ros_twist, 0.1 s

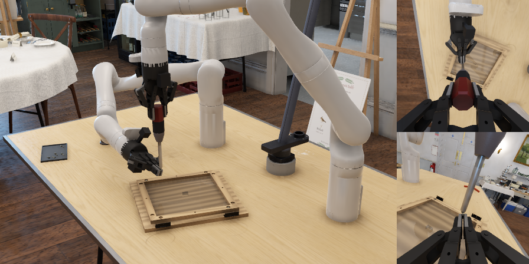R 461 -64 109, -5 99 -13, 96 9 27, 2. L 455 -45 306, 0 2 -100, -100 -4 0, 32. Camera 1166 1222 821, -52 -77 -37, -83 56 -2

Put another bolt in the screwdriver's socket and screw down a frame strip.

right_twist: {linear: {x: 0.010, y: 0.002, z: 0.006}, angular: {x: 0.00, y: 0.00, z: 0.00}}
right_gripper: {position: 0.000}
left_twist: {linear: {x: 0.000, y: 0.000, z: 0.000}, angular: {x: 0.00, y: 0.00, z: 0.00}}
left_gripper: {position: 0.022}
